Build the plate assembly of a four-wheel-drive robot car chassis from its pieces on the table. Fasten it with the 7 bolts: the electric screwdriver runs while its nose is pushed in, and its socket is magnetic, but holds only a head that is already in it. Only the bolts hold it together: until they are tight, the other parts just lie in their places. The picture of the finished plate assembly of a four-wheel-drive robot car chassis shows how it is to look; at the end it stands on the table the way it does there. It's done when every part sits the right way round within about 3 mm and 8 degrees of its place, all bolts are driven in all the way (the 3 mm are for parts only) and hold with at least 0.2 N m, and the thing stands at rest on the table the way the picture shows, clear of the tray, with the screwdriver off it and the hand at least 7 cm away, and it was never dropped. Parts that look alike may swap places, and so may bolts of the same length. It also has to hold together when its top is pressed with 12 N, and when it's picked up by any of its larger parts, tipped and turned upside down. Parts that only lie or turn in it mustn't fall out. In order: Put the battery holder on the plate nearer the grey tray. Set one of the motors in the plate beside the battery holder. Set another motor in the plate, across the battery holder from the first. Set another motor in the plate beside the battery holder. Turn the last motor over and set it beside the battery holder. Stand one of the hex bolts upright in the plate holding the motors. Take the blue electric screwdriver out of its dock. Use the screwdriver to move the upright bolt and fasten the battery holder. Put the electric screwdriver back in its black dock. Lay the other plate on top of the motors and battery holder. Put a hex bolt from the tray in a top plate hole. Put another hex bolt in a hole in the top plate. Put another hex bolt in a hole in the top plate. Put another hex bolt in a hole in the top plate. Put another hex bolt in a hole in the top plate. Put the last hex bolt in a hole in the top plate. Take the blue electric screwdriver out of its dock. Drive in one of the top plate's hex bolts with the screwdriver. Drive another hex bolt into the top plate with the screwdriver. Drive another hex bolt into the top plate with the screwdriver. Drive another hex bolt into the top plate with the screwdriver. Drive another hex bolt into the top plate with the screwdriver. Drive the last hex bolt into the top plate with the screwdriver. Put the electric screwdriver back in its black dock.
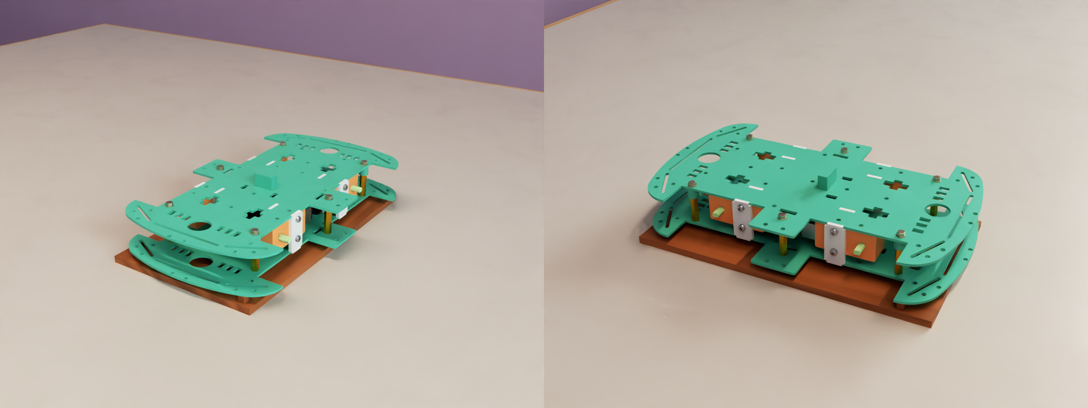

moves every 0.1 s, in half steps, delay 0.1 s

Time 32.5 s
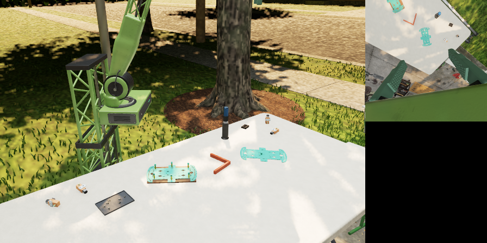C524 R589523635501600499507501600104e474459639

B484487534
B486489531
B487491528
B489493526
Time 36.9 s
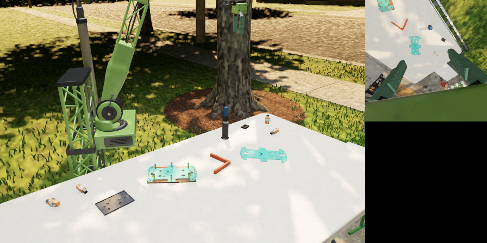C524 R575561663501600499489501599104e462492645

Re496536499
hold
hold
hold
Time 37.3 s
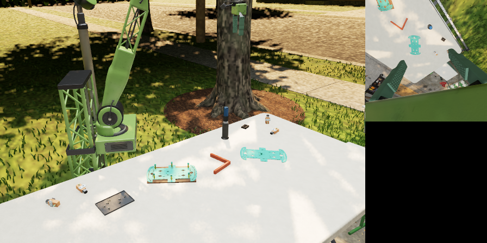C524 R575561663502600499489501599104e461497645

R500502500
hold
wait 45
R502506501500500500496
R502514504500502500500
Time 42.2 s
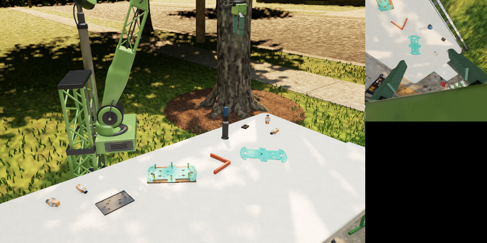C524 R575562663501600499489501599101e461497645

R505532510500504500493
R510550516500508500500
R516568522500510500493
R516580527500510500500
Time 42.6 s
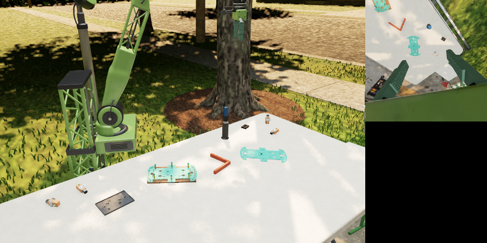C524 R577570666501600499493501600090e463498646

R515586529500512500496
R516588530500512500500
R517590529500512500494
R516590527501512498500
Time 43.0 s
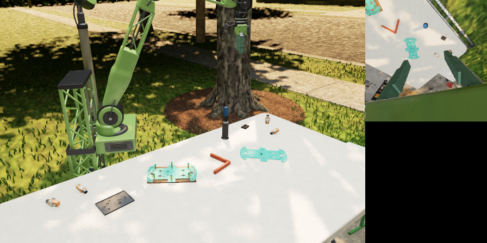C524 R581592673501600499503501600077e472502651

R517590529501512498495
R517588529500512500500
R516590530500512500495
R517588529500514500500
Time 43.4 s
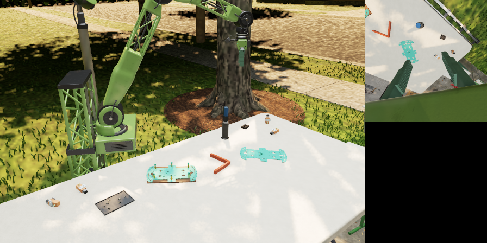C524 R585610679501600499511501599068e478505654

R517590529500514500495
R519590530501512498500
R516590530501512498497
R516588527500512500500
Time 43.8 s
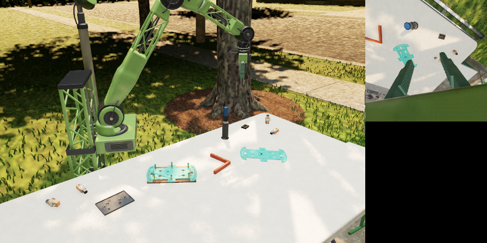C524 R589630685501600500521500598059e489512659

R517590529500512500500
R517590529501512498500
R516590530501512498500
R517588529500512500500
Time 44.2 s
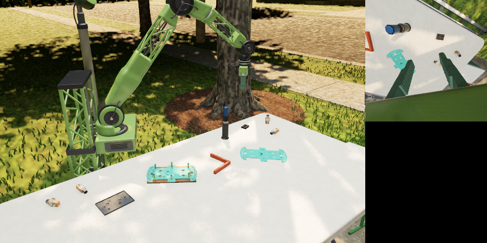C524 R593653692501600500532500595060e503522666

R517588529498512499500
R516590527498512499500
R515590529500512500500
R516590527501512498500
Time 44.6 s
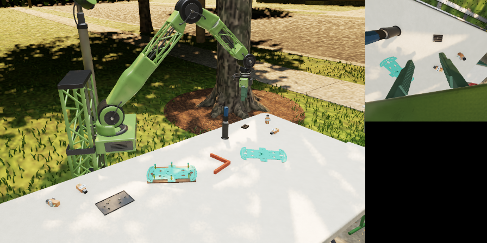C524 R597673699501600499540500591060e514533672

R516588527501512498500
R516588527500512500500
R517590529500512500500
R518590531501512498500
